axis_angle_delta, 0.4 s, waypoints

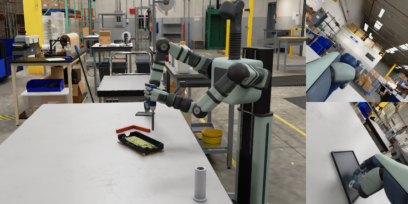R 338 -499 12, -1 -8 -100, -18 -98 8, 0, tips 14 32 90, 16 43 91, 5 37 54, -8 35 49. L 616 82 294, 31 -93 21, -91 -35 -20, 0, tips 31 -54 86, 16 -29 65, 5 -27 63, -7 -23 59. Base. Camera 1300 1561 589, -43 -88 -22, -90 44 -1

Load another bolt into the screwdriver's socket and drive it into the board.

right position: 0.0 0.1 0.1; thumb: 0.1 0.3 -0.2; index: 0.1 -0.4 -0.2; middle: 0.0 0.0 0.0; ring: 0.0 0.0 0.0
left position: 0.0 -0.1 0.0; rotation: 0.97 0.24 -0.01 0.3; thumb: -0.2 -1.0 -0.6; index: 0.0 -0.7 -2.2; middle: 0.0 -0.9 -1.8; ring: -0.1 -1.4 -1.9
base: 0.0 0.0 0.0
